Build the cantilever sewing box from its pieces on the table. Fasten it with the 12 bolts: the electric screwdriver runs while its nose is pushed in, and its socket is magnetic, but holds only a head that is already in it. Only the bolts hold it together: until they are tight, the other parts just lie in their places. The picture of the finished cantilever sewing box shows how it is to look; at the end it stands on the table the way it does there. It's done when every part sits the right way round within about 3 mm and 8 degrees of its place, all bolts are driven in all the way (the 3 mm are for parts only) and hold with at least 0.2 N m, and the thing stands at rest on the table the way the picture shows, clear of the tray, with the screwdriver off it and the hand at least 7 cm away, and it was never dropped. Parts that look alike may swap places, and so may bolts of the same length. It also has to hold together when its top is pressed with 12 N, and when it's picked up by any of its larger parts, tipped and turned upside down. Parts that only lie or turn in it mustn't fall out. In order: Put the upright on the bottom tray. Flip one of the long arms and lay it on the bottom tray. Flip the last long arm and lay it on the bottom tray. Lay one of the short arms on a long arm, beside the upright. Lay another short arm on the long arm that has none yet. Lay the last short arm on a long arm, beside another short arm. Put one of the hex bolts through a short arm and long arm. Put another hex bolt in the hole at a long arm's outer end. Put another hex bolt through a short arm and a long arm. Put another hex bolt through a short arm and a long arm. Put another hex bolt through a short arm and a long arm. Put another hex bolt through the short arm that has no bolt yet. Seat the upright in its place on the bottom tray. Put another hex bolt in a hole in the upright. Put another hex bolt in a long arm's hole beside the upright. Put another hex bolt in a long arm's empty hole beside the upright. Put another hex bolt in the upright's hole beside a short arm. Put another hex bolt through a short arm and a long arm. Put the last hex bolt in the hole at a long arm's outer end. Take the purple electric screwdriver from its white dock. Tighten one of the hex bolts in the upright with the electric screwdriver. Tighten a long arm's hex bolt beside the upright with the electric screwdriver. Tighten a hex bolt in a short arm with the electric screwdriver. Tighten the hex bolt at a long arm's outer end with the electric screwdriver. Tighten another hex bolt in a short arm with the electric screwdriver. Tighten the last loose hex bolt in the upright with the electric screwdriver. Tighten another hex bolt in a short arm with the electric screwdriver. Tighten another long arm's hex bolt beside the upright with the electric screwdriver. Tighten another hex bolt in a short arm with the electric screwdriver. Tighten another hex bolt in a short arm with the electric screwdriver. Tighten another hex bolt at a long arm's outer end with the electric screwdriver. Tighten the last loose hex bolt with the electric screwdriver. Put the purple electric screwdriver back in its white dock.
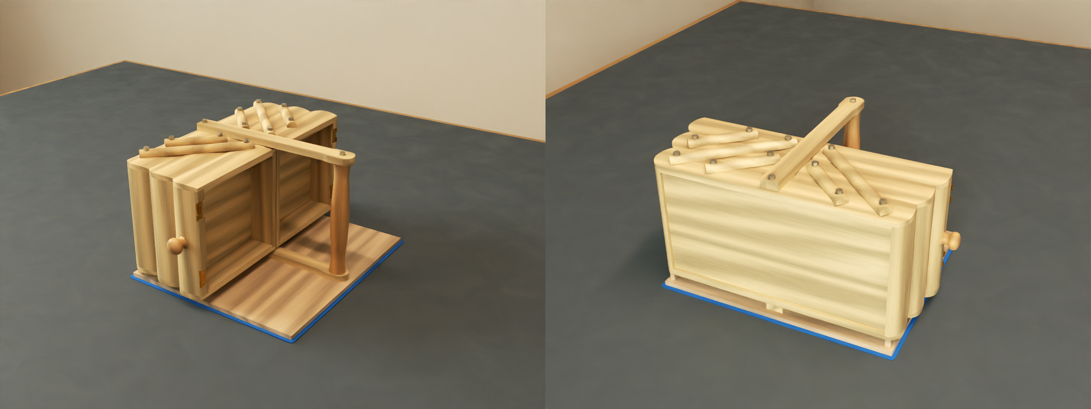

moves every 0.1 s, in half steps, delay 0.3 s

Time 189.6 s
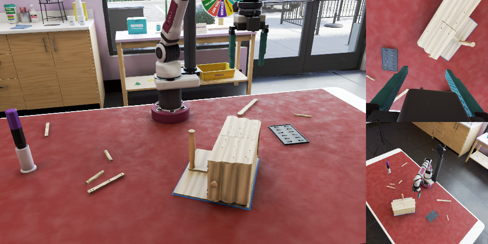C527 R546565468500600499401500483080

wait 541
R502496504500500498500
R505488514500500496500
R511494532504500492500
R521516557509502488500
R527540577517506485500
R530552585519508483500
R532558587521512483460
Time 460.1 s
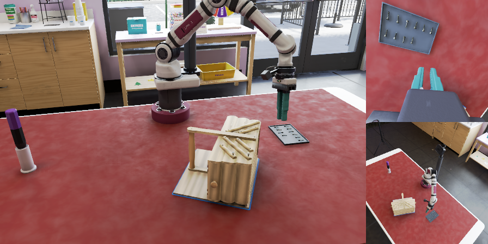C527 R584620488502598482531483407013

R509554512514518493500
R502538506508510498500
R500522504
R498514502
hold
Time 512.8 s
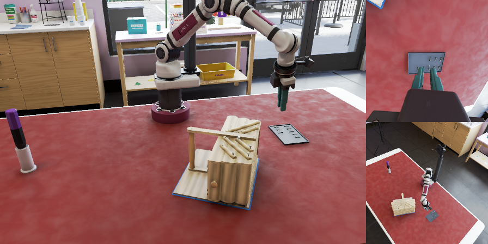C527 R586610489510596526486476596013

R519588527477506513500
R509576514480508509500
R502560506488508507500
R498542500494504502500
R498526498
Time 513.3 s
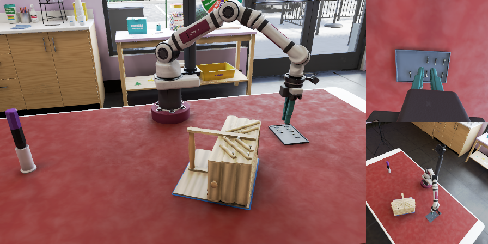C527 R595631501494600504490496599013

R500514498
R500508498
hold
R500500500
hold
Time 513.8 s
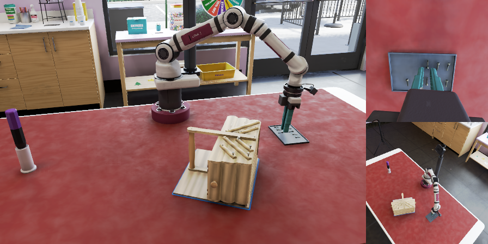C527 R595639501493600500492499600013

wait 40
R500502500
R500506500500502502500
R498508500
R498508500
R498508502
hold
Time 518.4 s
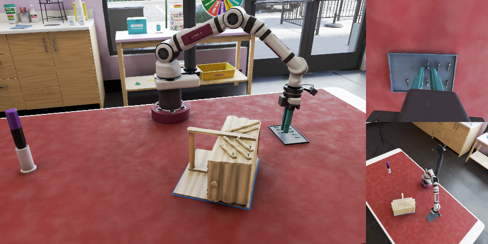C527 R595640501492600500493499600013

R498502500498500500487
hold
hold
hold
hold
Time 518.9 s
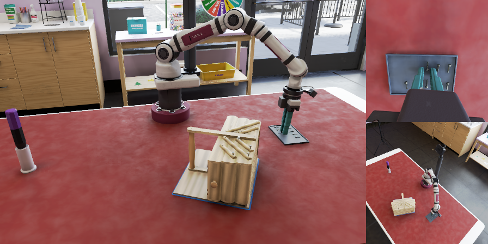C527 R595642501492600500493500600012

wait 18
R500486500502500498500
R500466498506500496500
R496442494510498494500
R492426490516496489500
R481416479519496485500
R469412467521498483500
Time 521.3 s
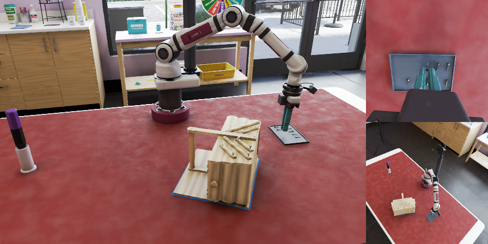C527 R595637501494600502493498600006

R458418456521504481500
R452428444521506481500
R445444436521508479500
R439458431521512477500
R437464429519514475500
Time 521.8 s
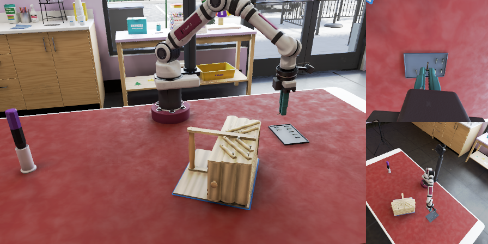C527 R587616493510598518491483598006

R437466427517514473500
R437468427511514472500
R437470427509514468500
R437472427505514466500
R437470427500516464500
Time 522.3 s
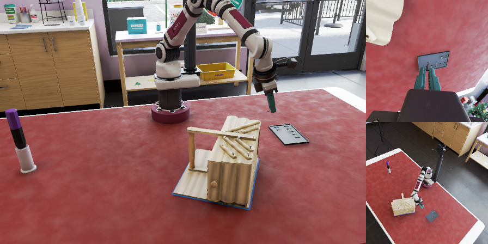C527 R571605474534588532496468595006

R435468427496518462500
R433466427492518462500
R435466427488516462500
R435468425482516463500
R435470425478518461500
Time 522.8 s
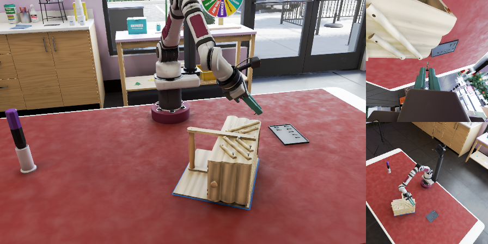C527 R554597455565571526498467594006

R435470425474520463500
R435474423472520465500
R435480425471520467500
R441504431473520469500
R449530442477518473500
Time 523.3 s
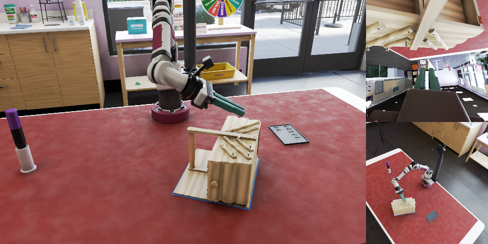C527 R536588435588547504504484599006

R466544461485514479500
R483546481493510484500
R498538494
R502528498500502496500
R502518500
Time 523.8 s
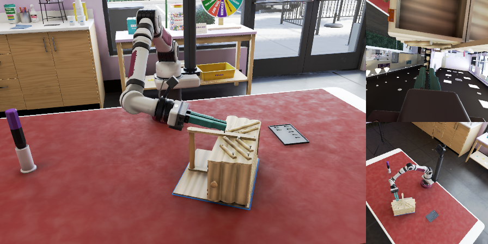C527 R523592421596524484516501599006

R500514500
R500510502
R500508502
hold
hold
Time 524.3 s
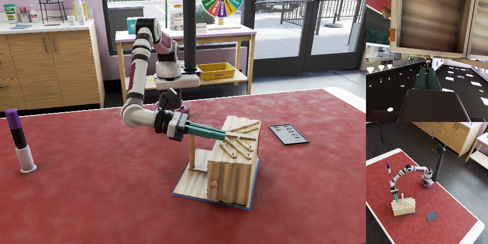C527 R522598420596520482518501598006

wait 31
R498502500
R496504500500498498500
R496504500
R498504498
hold
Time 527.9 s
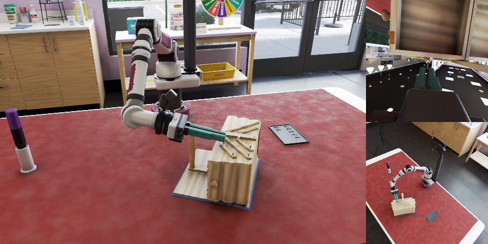C527 R522599421596521482518501598006

R500504500
R500506500
R500506500
R500504500
R500506500
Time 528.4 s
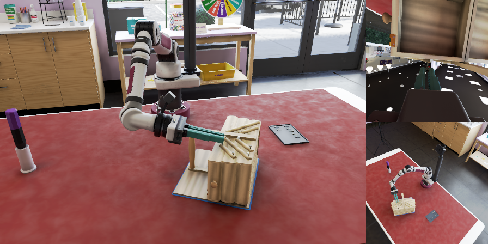C527 R522600421597520483517501599006

R500506500
R500504500
R500504500
R500504500
hold
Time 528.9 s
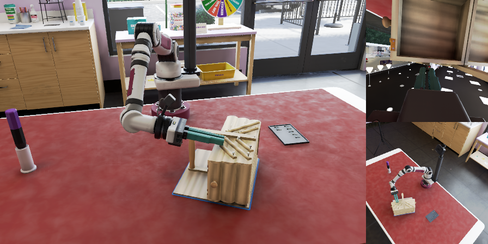C527 R522602421597520483517501599006

R500502500
hold
hold
hold
hold
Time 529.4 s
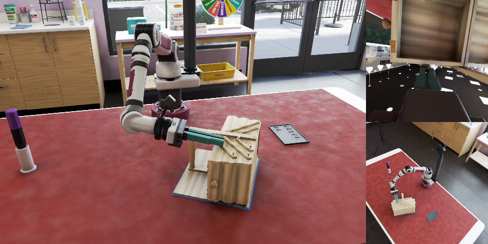C527 R522602421597520483517501599006

hold
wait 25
R500500502500498502500
hold
R500500500500498502500
hold
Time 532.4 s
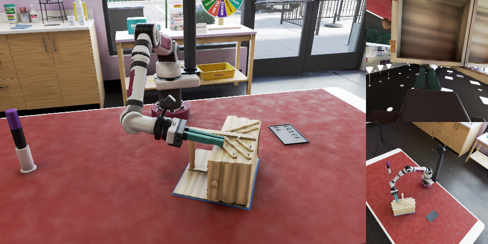C527 R522602421597519483517501599006

R500502500
hold
hold
hold
hold
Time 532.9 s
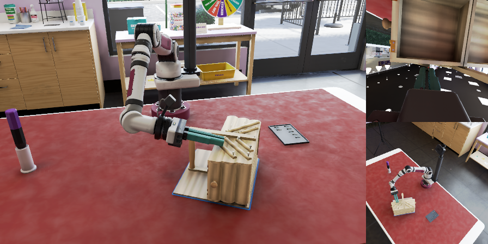C527 R522602421597521485516501599006

hold
hold
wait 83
R500502500500500500514
R500502500500500500507
R500500500
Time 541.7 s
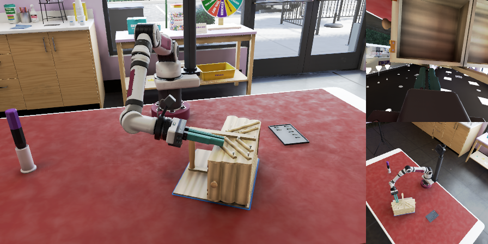C527 R522603421597521485516501599006

hold
hold
hold
R500496500498500502500
R498482502494498504500
R500464504486494509500
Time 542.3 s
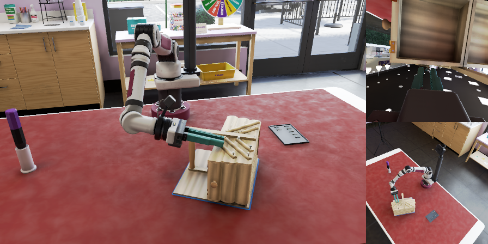C527 R522603421597521485516501599013

R511450512473486517500
R527448525463478526500
R548462542459468530500
R560482553459460532500
R567500559459456530500
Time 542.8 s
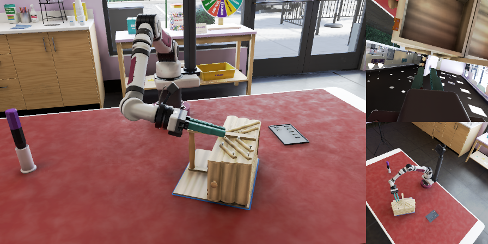C527 R523595423595528487508516598013

R567512561461454528500
R567518559463452526500
R565522557463450524500
R562522555463450522500
R562520555463448520500
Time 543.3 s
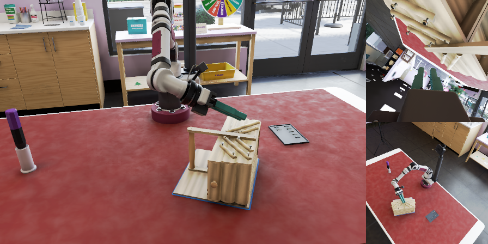C527 R540592437586550506467547582013

R560518553463448518500
R560520549463448516500
R558520549465448514500
R558518551464446512500
R556518550464446510500
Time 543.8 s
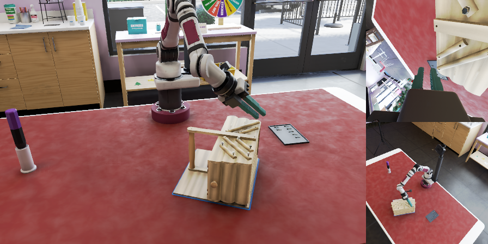C527 R556597452569570520429559538013

R556520550466446507500
R556520550466446507500
R558522547466444507500
R558520547468444505500
R558520547468444503500
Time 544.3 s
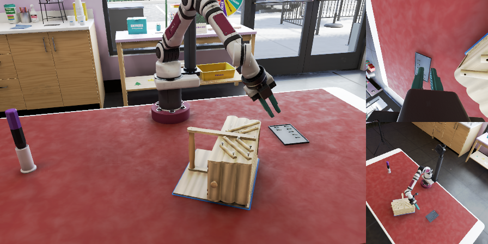C527 R571603465550583525419555481013

R560520547468444501500
R560522547468444501500
R556528548470442501500
R552536546472442503500
R548546542472442503500
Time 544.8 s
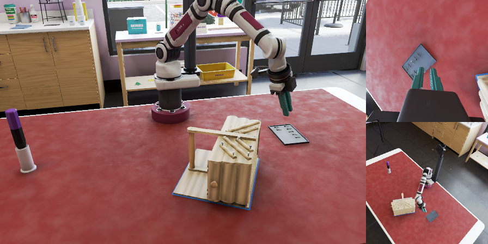C527 R587608479535592520440538429013

R542560536472442503500
R533572531474442505500
R525578523476444507500
R515576513478452507500
R506568506484462507500
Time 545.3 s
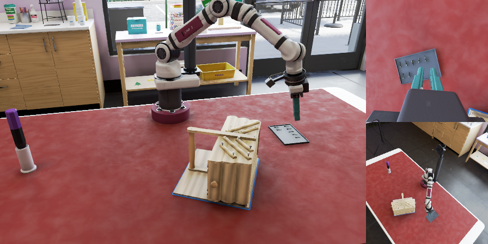C527 R599621490523597511486514402013

R502550502490478504500
R500532500494490500500
R500518498
R500510498500500500500
hold
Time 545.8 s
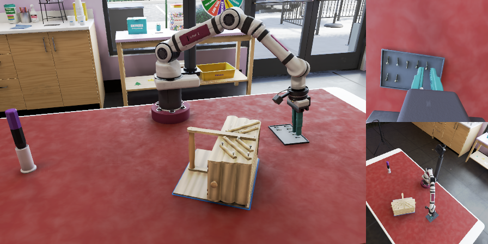C527 R601638492514599503520500402013

hold
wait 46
R500504500
R500510500500498500500
R498510502
R498508502500498500500
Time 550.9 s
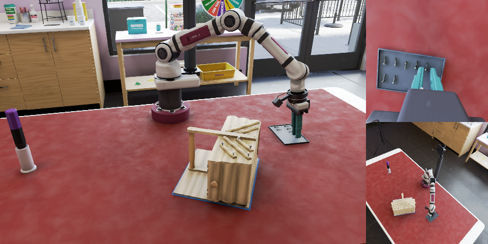C527 R601639492514599503520500402013

hold
R500504500500500500487
hold
hold
hold
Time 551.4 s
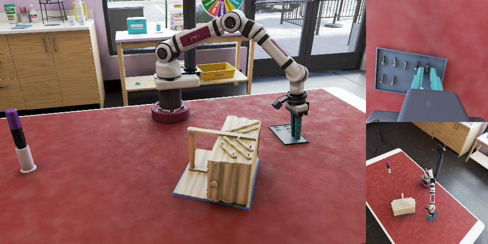C527 R601642492514599503521500402013

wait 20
R500484498498494500500
R498462496494488504500
R487440489486480511500
R473424479481472519500
R454420466477468527500
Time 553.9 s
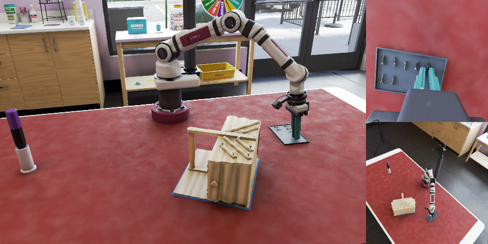C527 R601641492514599502523499403006

R438426455476470535500
R428436445474476541500
R423444437472480543500
R421448433472484547500
R421450431474488549500
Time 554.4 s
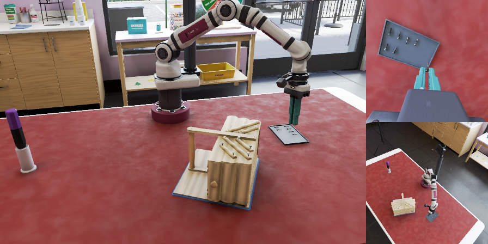C527 R592622485499599488546490412006

R421452433474492549500
R417452434474496549500
R417452436474500549500
R419454435474504549500
R419454435472508549500
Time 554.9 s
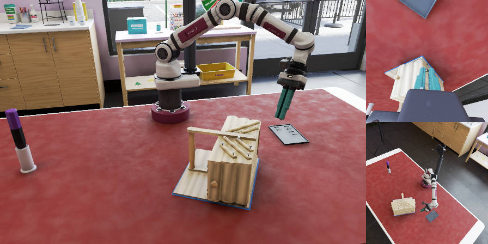C527 R573609469465586464561492421006

R417454436472512547500
R417462436474516543500
R419472435474518539500
R434492449477516533500
R454514466485512527500
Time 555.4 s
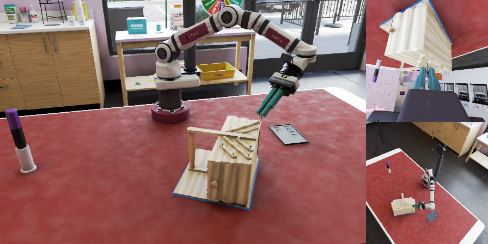C527 R553597452433555450559499419006

R475526483491508516500
R492524492
R500518498
R500514500
R500510500
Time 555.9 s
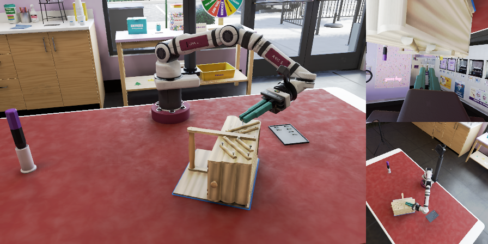C527 R539596441416528453548499413006

R500508500
hold
hold
hold
hold
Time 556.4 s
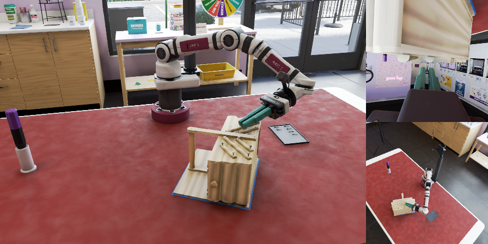C527 R539599441416528453548499413006

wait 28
R498502500500498502500
R498504500500496502500
R498504500
R500504500
R500504500
R500504500
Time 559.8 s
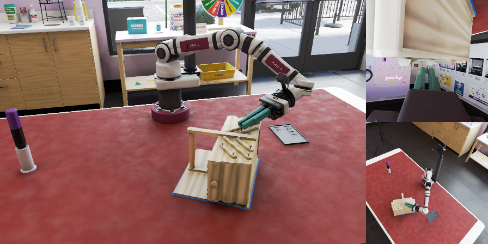C527 R538600441416527452550499413006

R498506500500502498500
R498506500500504498500
R500506500500504498500
R500504500
R500504500
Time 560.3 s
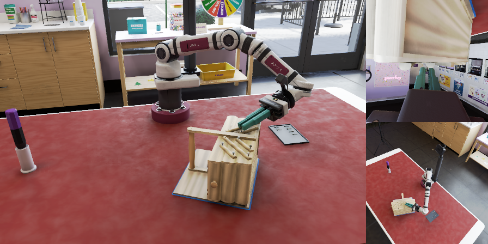C527 R538601441417527452550499413006

R500504500
R500504500
R500504500
hold
hold
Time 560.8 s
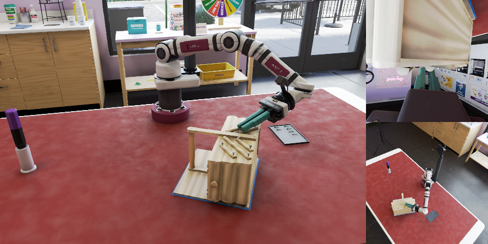C527 R538602441416528454548499412006

R500502500
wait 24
R502500500502500500500
hold
R502500500500500502500
hold
R500502500
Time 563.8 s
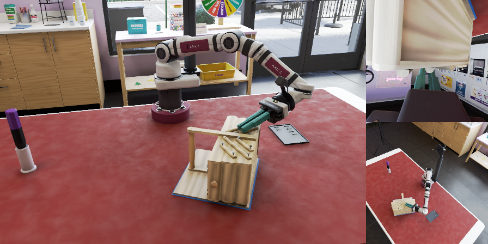C527 R538603441416528454548499412006

hold
hold
hold
hold
hold
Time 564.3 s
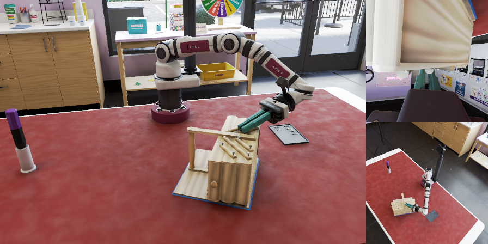C527 R538603441416527454548500412006

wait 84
R500502500500500498515
R500502500500500498507
hold
hold
hold
hold
